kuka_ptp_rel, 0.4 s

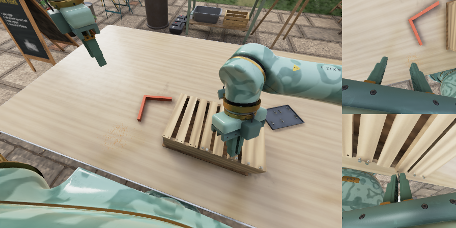R joints 104 24 -91 117 -116 131 10, 347 -109 121, -37 -28 -89, 61 -79 -1, 6. L joints 148 66 -115 114 -109 119 -25, 452 330 246, -1 0 -100, -50 -86 1, 49. Torso joints 198. Base. Head 18 57. Camera 198 22 457, 52 17 -84, 31 -95 0

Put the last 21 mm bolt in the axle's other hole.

R: PTP_REL {A1 -0.31, A2 -0.27, A3 -0.33, A4 -0.45, A5 -0.29, A6 -0.35, A7 -0.05}
R: GRIP(3.4)
